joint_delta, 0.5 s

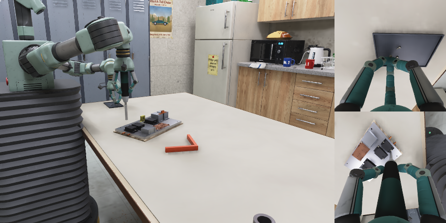R joints 120 58 -107 127 -107 105 83, 384 -268 203, 3 1 -100, -65 76 -1, 26, tips 0 -22 145, 23 13 146, -11 10 144. L joints 66 44 -68 106 -149 117 137, 503 235 30, 10 0 -99, -49 87 -5, 0, tips 0 5 145, 4 -2 146, -6 -3 147. Torso joints 273. Base. Camera -10 -1335 421, 48 83 -27, 87 -50 1

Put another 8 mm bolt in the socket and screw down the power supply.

R501500500499501501499485t500529484i463478474m531481472 L511501500503505510497526t500481488i475514480m527516477 B500500500
